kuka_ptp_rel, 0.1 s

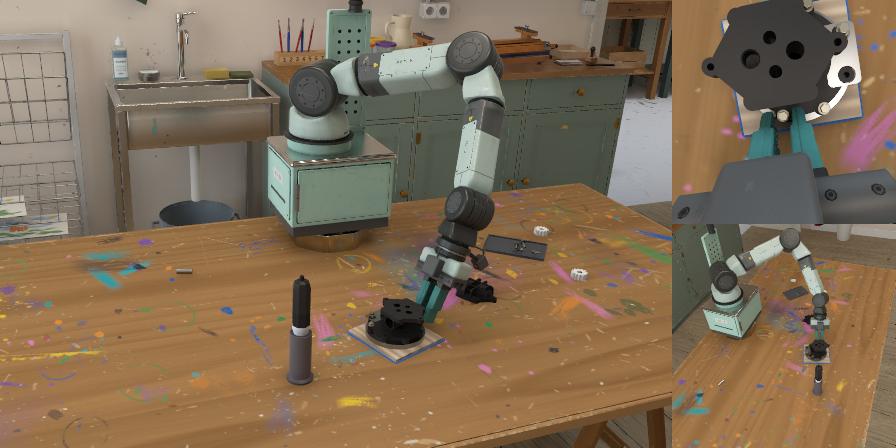R joints -48 70 -41 101 33 25 68, 481 25 39, 13 -42 -90, -94 -33 2, 17. Camera 1626 -619 775, -86 34 -39, 35 94 4

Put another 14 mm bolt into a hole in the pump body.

PTP_REL {A1 -0.22, A2 -0.07, A3 -0.06, A4 0.08, A5 -0.01, A6 0.10, A7 0.12}
